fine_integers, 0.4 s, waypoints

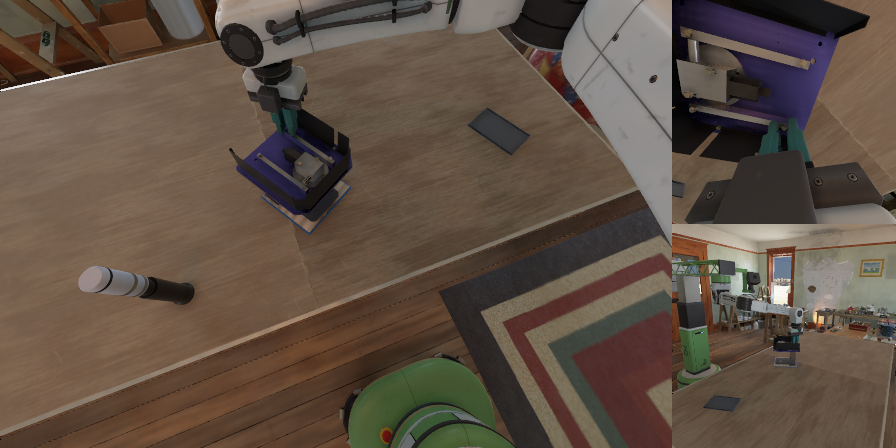R 889 142 159, 0 0 -100, 56 83 0, 14. Base. Head -20 68. Camera 495 176 561, 34 -13 -93, -34 -94 0
88895,14210,15910,-9280,-30008,-1,1420,0,0,0,-3503,11949

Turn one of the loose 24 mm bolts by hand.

88832,14213,15903,-54,-31399,-1,920,-3,7,0,-3524,11944
